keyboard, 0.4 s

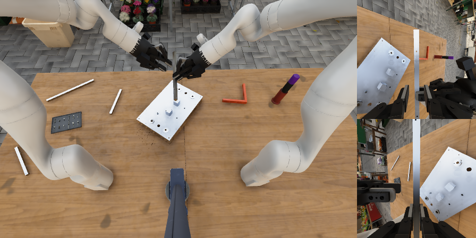R 1 542 510, -71 70 -2, 70 71 2, 11. L -58 516 544, 71 71 2, 71 -71 1, 30. Camera 808, 0 87 49, 100 0 0

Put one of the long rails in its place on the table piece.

R> x11 L> d5 f4
